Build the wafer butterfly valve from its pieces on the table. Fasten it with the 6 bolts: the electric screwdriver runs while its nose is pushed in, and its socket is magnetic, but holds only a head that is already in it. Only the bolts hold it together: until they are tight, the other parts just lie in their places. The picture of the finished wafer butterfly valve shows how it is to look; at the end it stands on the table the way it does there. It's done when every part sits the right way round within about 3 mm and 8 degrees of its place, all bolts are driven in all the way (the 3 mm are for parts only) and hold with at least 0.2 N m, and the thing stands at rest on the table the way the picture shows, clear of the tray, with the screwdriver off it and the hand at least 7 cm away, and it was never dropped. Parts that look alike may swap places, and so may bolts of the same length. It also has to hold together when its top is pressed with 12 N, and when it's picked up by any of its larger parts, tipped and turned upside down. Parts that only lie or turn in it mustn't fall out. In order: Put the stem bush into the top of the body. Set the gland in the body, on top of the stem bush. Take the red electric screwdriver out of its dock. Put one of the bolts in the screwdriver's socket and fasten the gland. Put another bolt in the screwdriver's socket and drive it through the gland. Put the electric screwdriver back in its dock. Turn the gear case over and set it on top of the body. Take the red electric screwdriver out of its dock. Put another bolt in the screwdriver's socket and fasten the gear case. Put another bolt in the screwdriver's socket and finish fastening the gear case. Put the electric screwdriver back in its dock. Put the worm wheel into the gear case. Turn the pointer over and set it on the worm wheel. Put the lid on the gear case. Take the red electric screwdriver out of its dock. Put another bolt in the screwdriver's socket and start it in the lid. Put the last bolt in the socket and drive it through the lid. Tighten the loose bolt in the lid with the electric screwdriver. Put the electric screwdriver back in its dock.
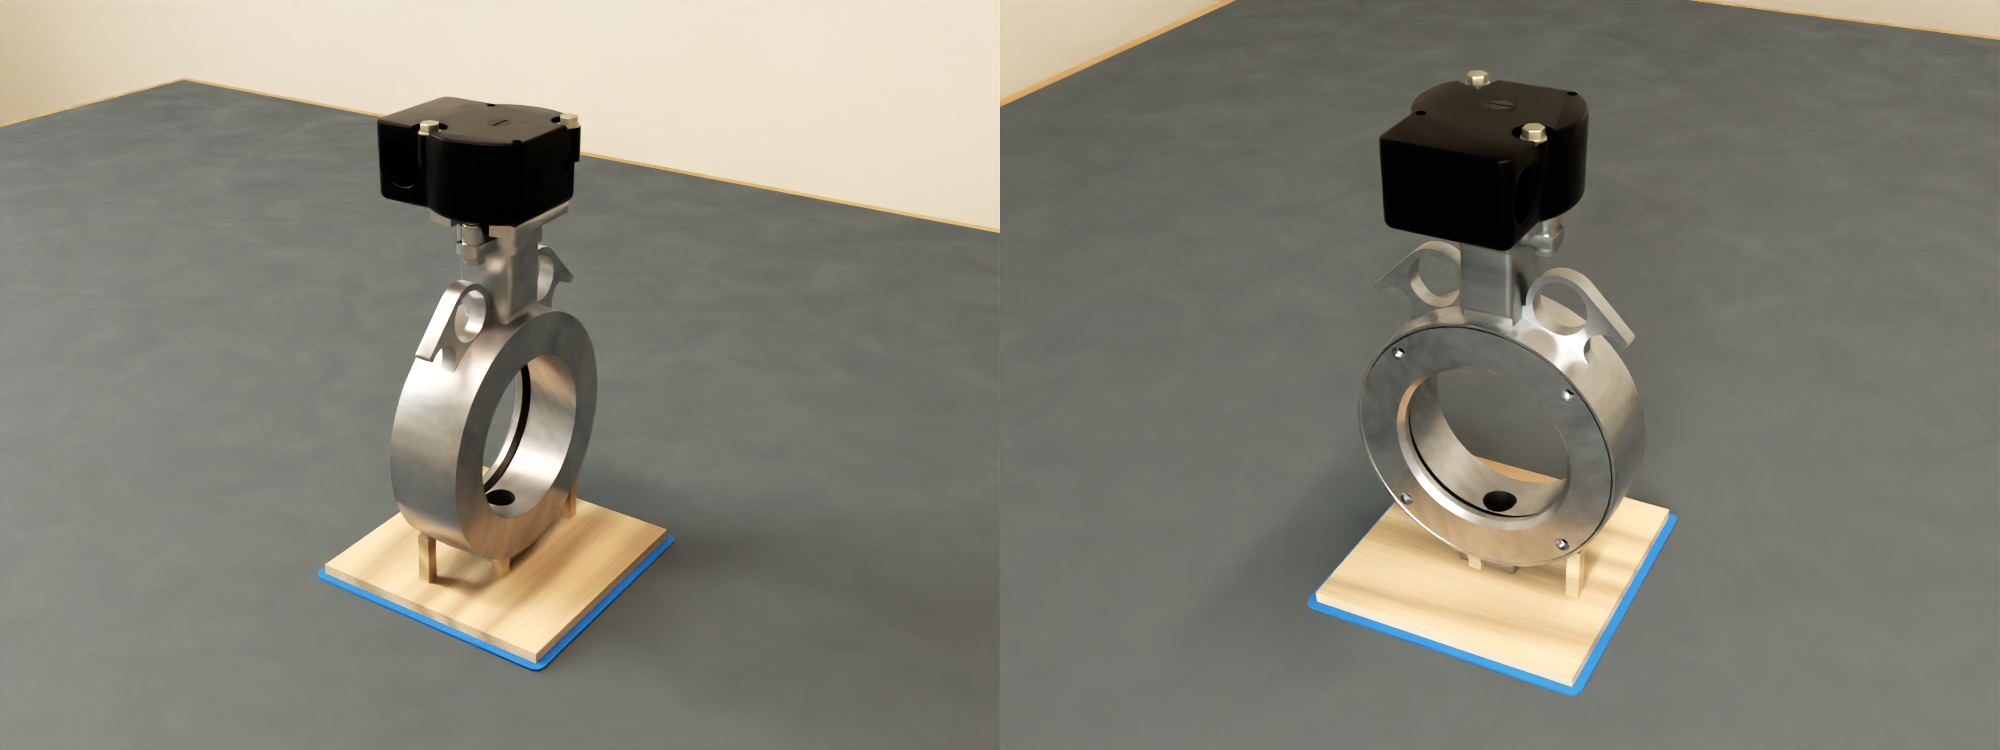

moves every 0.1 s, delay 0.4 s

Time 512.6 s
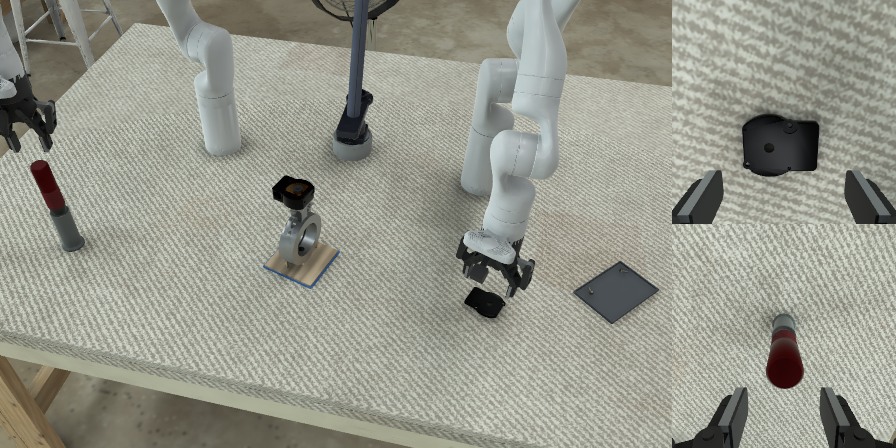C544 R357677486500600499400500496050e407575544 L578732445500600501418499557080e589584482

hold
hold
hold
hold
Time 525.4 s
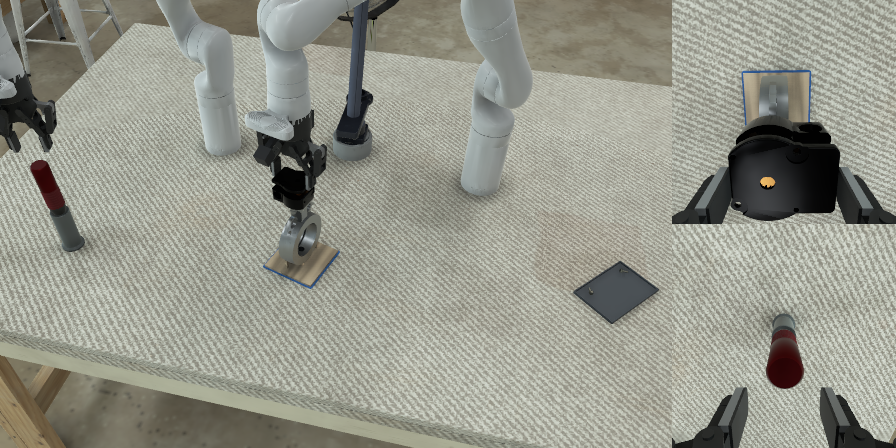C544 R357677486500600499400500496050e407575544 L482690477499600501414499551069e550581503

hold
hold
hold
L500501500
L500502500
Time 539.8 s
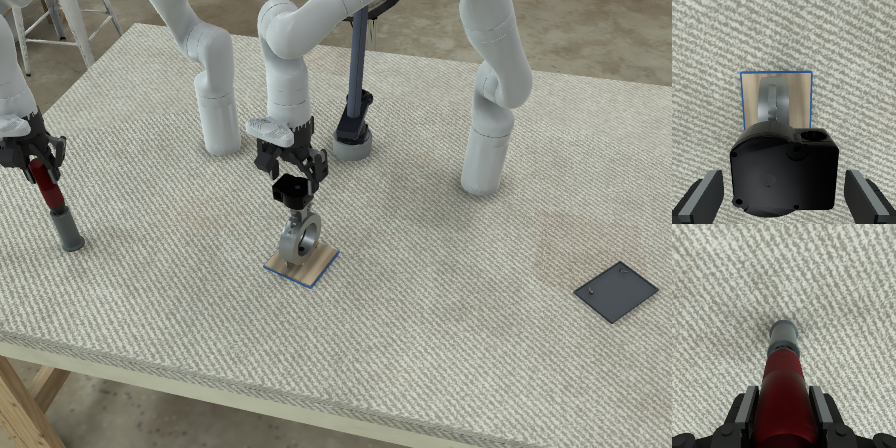C544 R357693486500600499400500496035e403577539 L482691477499600501414499551080e550581503

R501465499 L544488493500497500500
R503465499 L548490491500496500500
R511468499500501500500 L550490492500496499500
R522473497500503500500 L551489493500496499460
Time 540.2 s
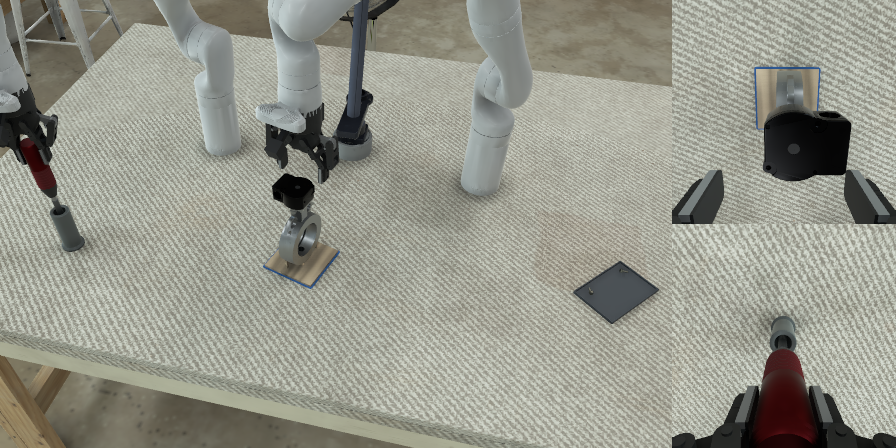C544 R357679486500600499400500496035e406575543 L491683475499600500412499548080e559577507

R532479496500504500500 L551490493501496500460
R538482495500504500500 L550492491501496500460
R543484495500505500500 L549494487500496499460
R547484494500506500500 L548496482500496499460
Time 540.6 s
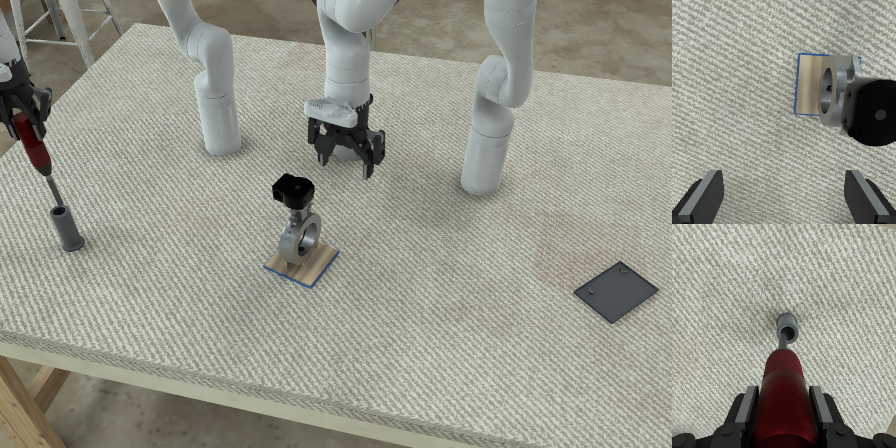C544 R361666485500600499400500498035e410573547 L513679472499600500410500543080e573571515

R549483494500506500500 L548498479500496500476
R549483494500505499500 L548500478500496500500
R547484495500505499500 L548500478500496499500
R545485495500505500500 L548500477501496499500
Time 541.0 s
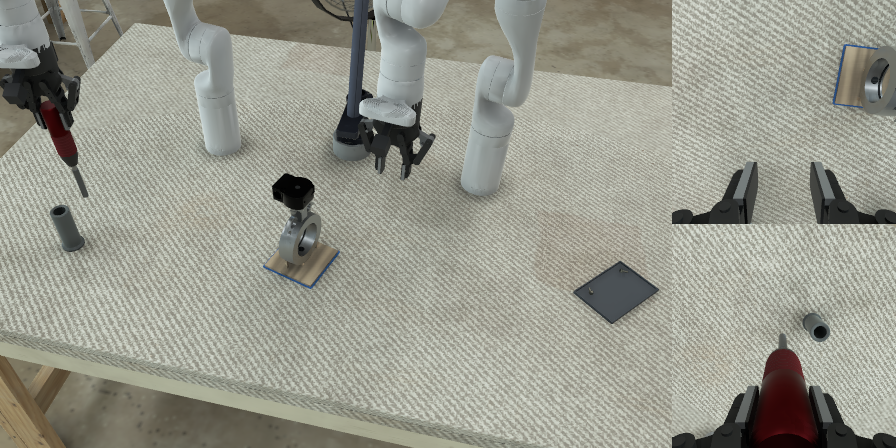C544 R379659483500600499400500506035e417571552 L534676467499600500407499538019e582569522

R545486495500505500500 L548500479500496500500
R546485495500505500500 L548501482500496500500
R541486496500505499500 L549500486500496499500
R532489497500504499500 L550500488500496499500
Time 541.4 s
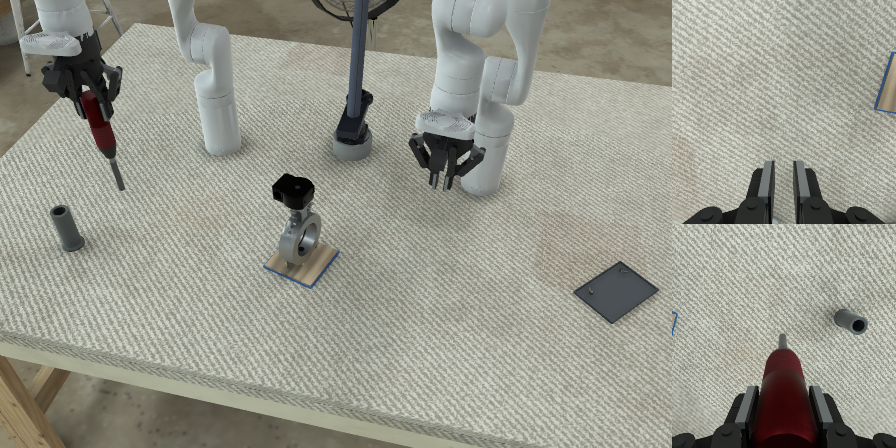C544 R400653481500600499401500514035e423570556 L554676457499600500405499532013e586569524

R520493498 L548505493500496500500
R511496498500501500500 L546512497500496500500
R504498499 L542521503500496499500
L539529507500496499500
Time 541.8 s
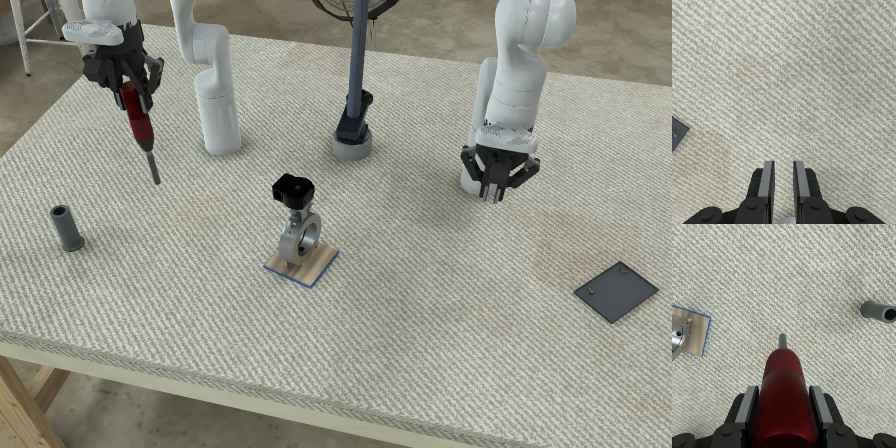C544 R417647479500600499402500521035e425569558 L575676451499600501404499527013e588569523

L536535510499496499500
L535537512499496500500
L533537511499496500500
L533537510500496499500
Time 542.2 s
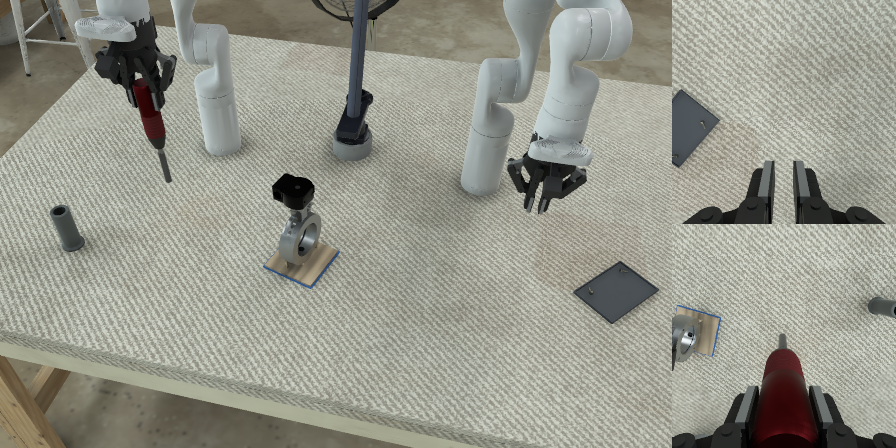C544 R420647479500600499403500522035e426569557 L594684451500600501402499521013e590569521

L533536507500496499500
L534537504500496500500
L535538500499496500500
L535539497499496499500
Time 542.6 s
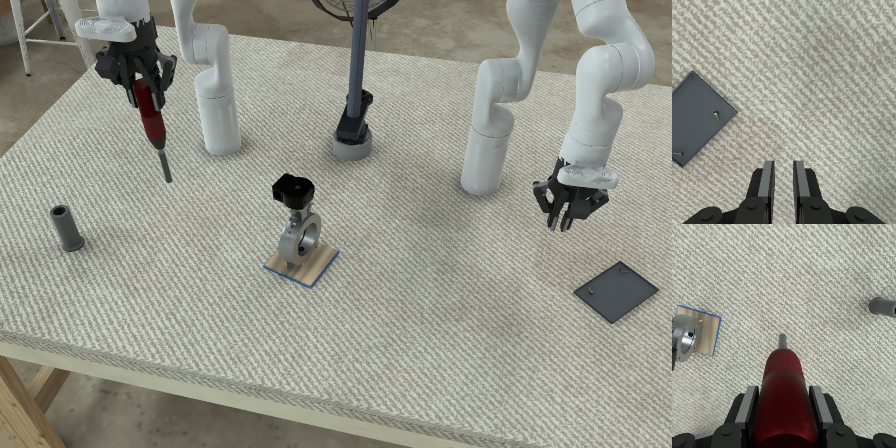C544 R420647479500600499403500522035e426569557 L609700456500600501401500515013e593570514

L531538497499497499500
L527536496499497500500
L519530497
L511523498500499500500
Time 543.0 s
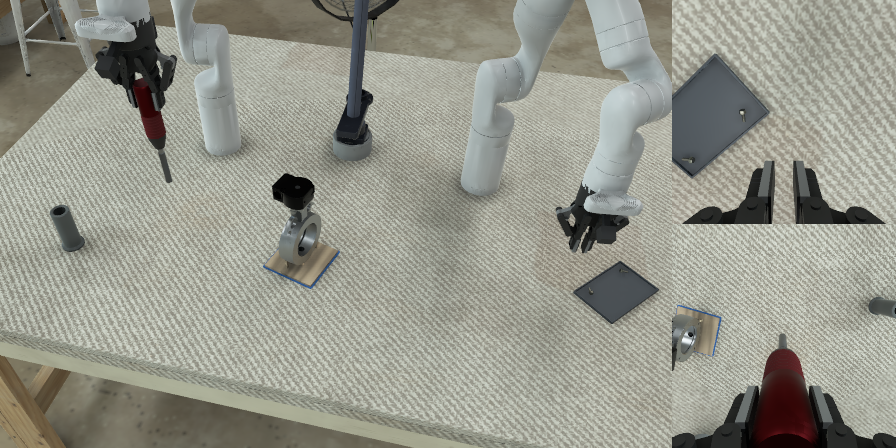C544 R420647479500600499403500522035e426569558 L624717456500600501400500509013e600575500

L504514499
L501507499
hold
L499501500
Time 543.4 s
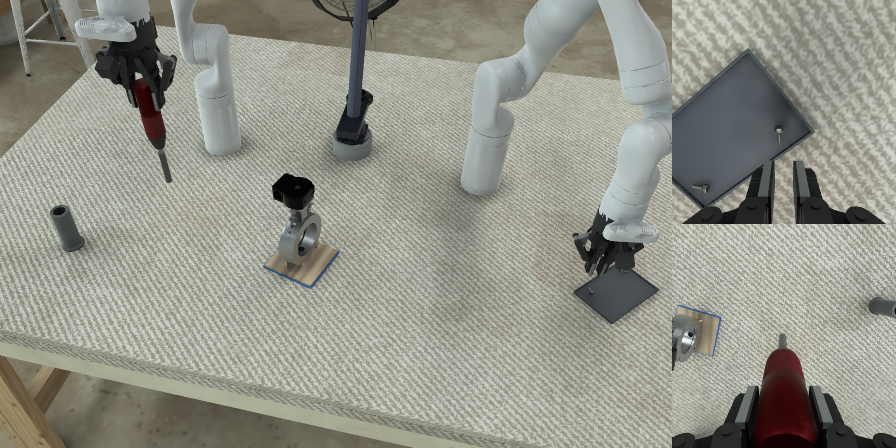C544 R420647479500600499403500522035e426569557 L632730455499600501400499506013e609582488

hold
hold
hold
hold
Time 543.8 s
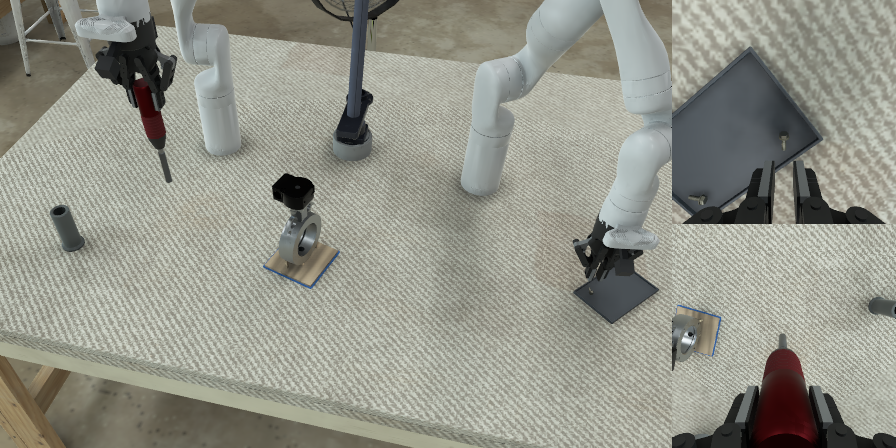C544 R420647479500600499403500522035e426569557 L632732455500600501400500506013e610583487

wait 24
L500500500500500500495
L500501499
L500503497
L500507494499499500500
L499510491
L500511492
L500509495
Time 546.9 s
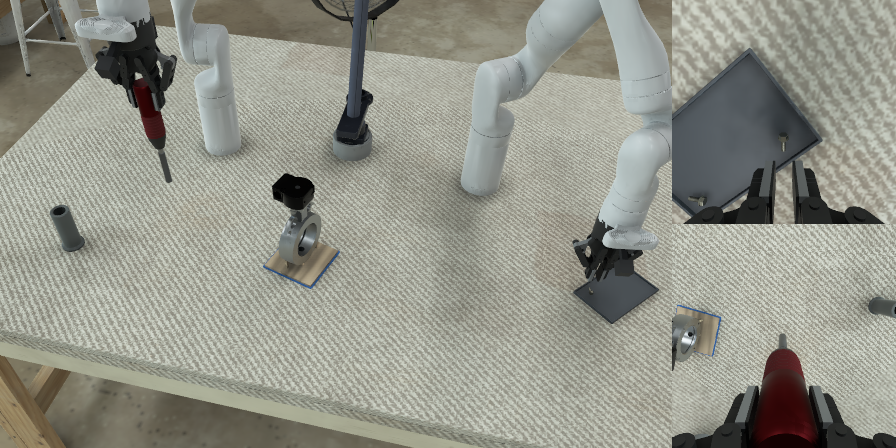C544 R420647479500600499403500522035e426569557 L632732455500600501400500506006e610584486

L500506498500500499500
L500503499
L500502500
hold
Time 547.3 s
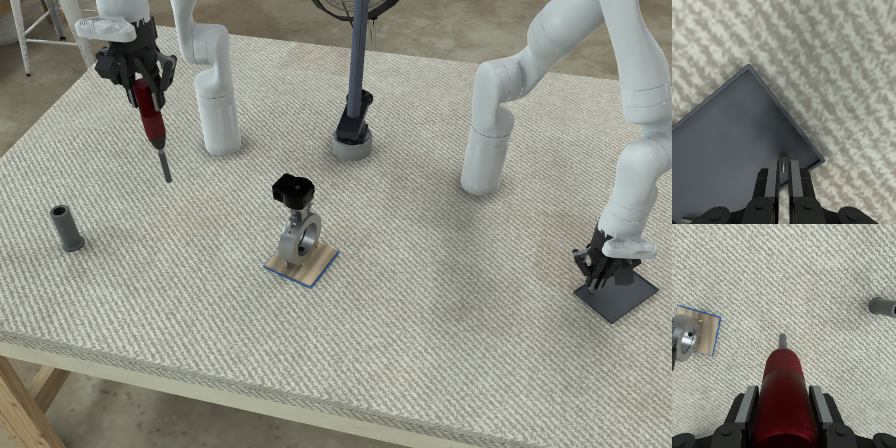C544 R420647479500600499403500522035e426569557 L632736452500600500400500505006e611586482

L500500500
hold
hold
L500501500
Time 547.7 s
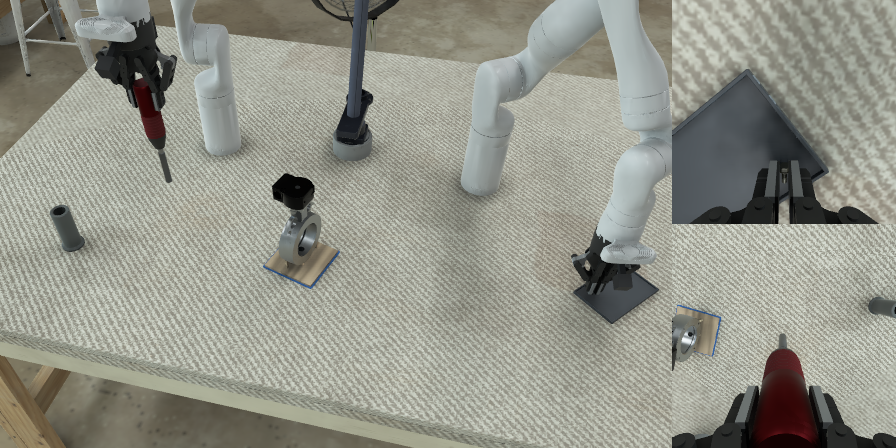C544 R420647479500600499403500522035e426569557 L632738451501600500400501505006e612587481

L500502500
L499504500
L500504500
L500504500
L500505501
L500506501
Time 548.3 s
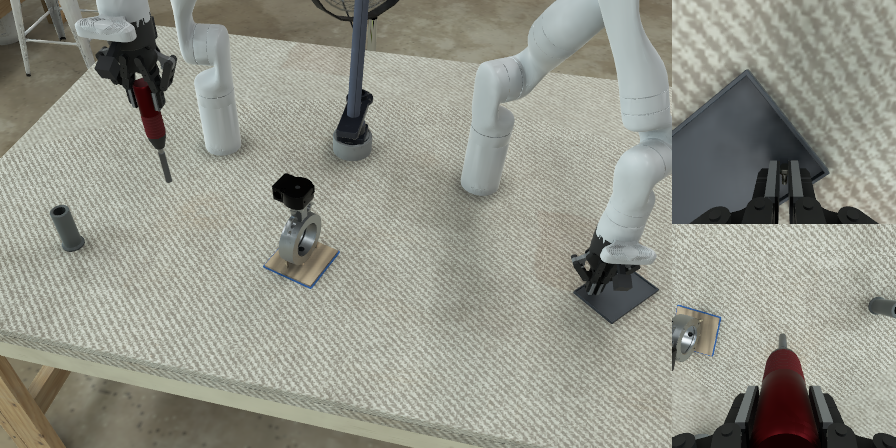C544 R420647479500600499403500522035e426569557 L632738451501600500400501505006e612588480

hold
L500504500
L502504498
L504504495
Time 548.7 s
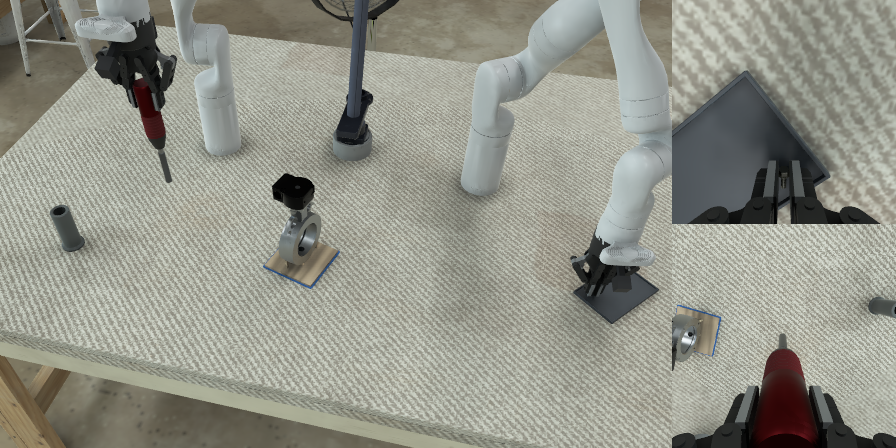C544 R420647479500600499403500522035e426569557 L632739451501600500400501505008e612588480

L505504494
L505503494
L505504494
L505504494
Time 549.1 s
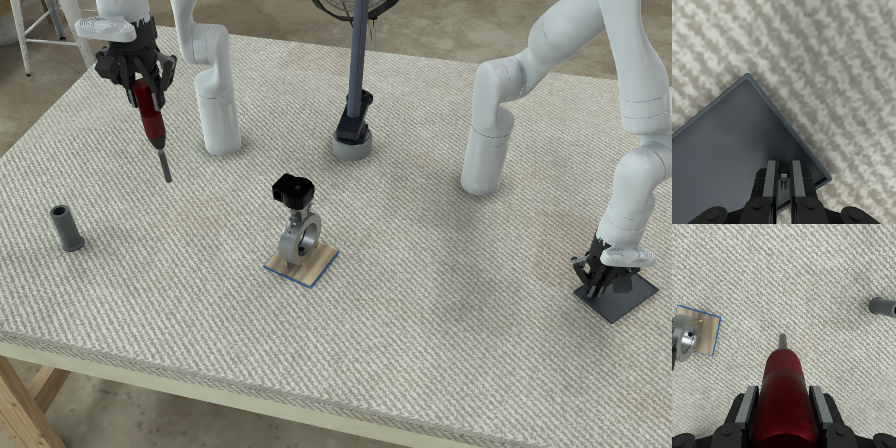C544 R420647479500600499403500522035e426569557 L633739450501600500400501506008e612589479

hold
hold
hold
hold
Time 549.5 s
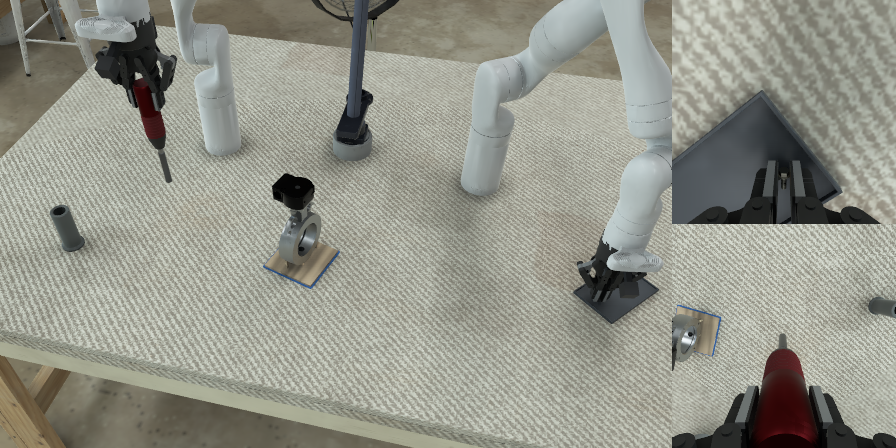C544 R420647479500600499403500522035e426569557 L635739447501600500400501506008e613590478

Le507502500
L501503500
L501501500
L501497502500500500505
L500492504
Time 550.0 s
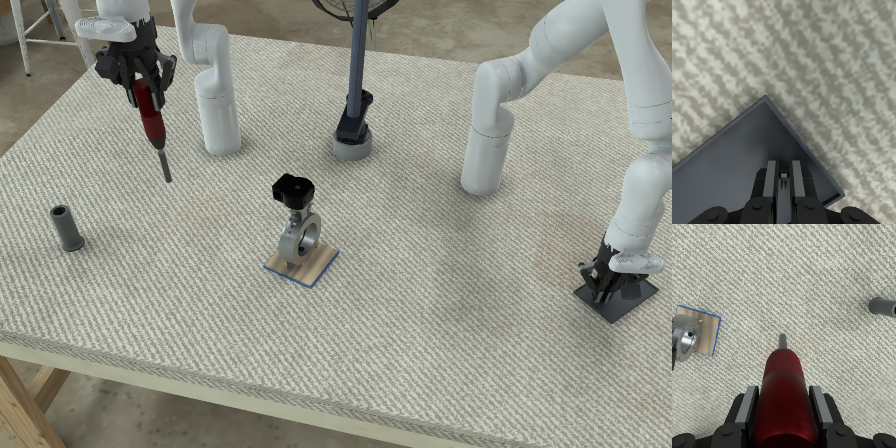C544 R420647479500600499403500522035e426569557 L635739447501600500400501506008e614590478

L500487506
L500485508
L501487508
L501491506
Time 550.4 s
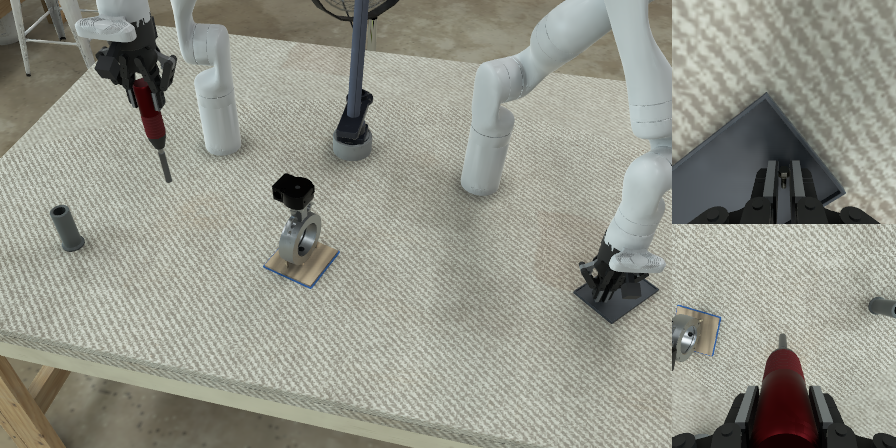C544 R420647479500600499403500522035e426569557 L635738448501600500400501506013e614589480

L500495504
hold
hold
L500500500500500501500
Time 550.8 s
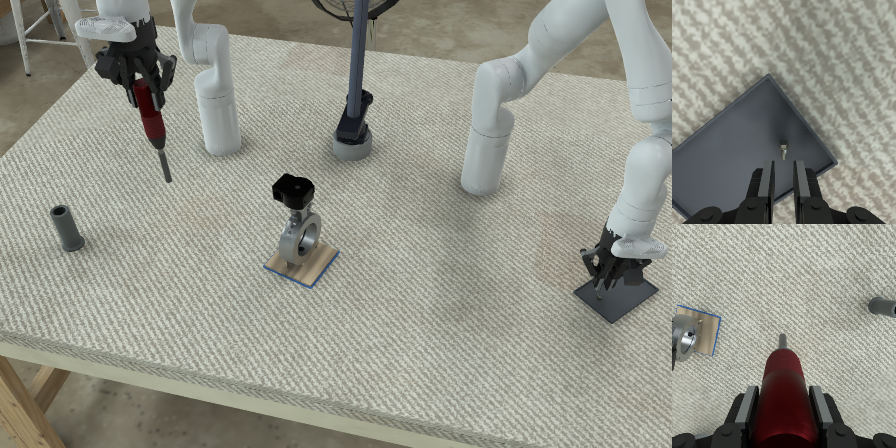C544 R420647479500600499403500522035e426569557 L635732451501600500400501506013e613585485

hold
hold
hold
hold
